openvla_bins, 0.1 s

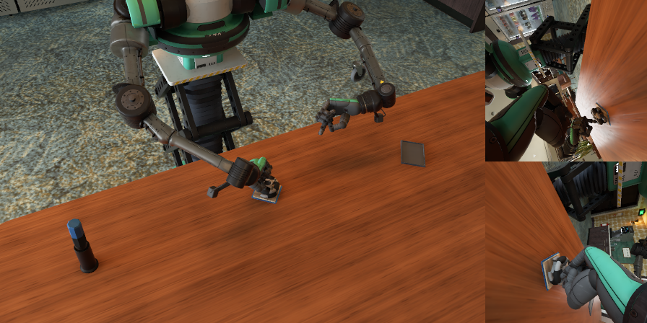R 65 75 1344, 53 56 64, -19 -66 73, 0, tips 21 44 80, 17 50 125, 6 43 74, -10 40 66, -22 38 60. L 244 -94 1390, -63 75 -20, 71 45 -54, 0, tips 21 -44 81, 17 -47 124, 7 -44 74, -10 -40 66, -23 -39 60. Base. Camera 1810, 2 -71 -70

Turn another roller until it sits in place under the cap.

128 128 128 128 128 128 0 128 128 128 128 128 128 128 128 128 128 128 128 128 128 128 128 128 128 128 128 128 0 128 128 128 128 128 128 128 128 128 128 128 128 128 128 128 128 128 128
